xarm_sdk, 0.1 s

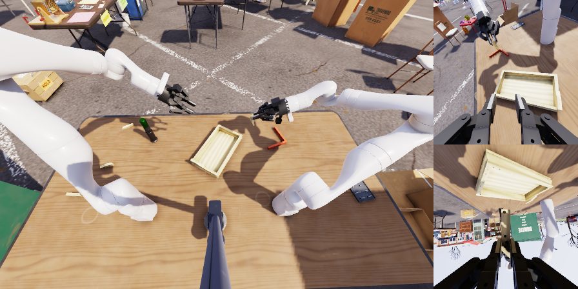R 448 -220 999, -2 92 -39, -99 3 13, 13. L 452 106 1064, -4 -77 -64, -93 26 -27, 33. Camera -90 -2 1573, 54 -2 -84, -3 -100 0
right.set_servo_cartesian([447.5, -220.2, 999.3, 161.3, 65.4, -109.1])
right.set_gripper_position(132)
left.set_servo_cartesian([451.6, 106.5, 1064.0, -157.2, -46.4, -122.8])
left.set_gripper_position(325)

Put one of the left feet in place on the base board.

right.set_servo_cartesian([458.8, -180.5, 1014.4, 135.3, 68.6, -135.3])
right.set_gripper_position(3)
left.set_servo_cartesian([455.4, 92.9, 1052.3, -166.1, -59.7, -108.3])
